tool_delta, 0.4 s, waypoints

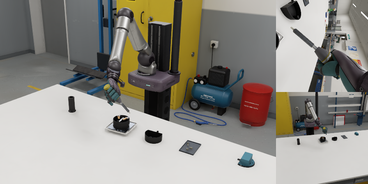R -155 675 1463, -55 62 -56, 68 -7 -73, 0, tips 35 62 104, 19 35 74, 5 34 74, -8 28 69, -20 27 69. Base. Camera 880, 1 38 92, 100 -1 0

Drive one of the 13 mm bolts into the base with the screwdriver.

R495487472480473479500t499511493i501507478m501509476r498514480l498513475
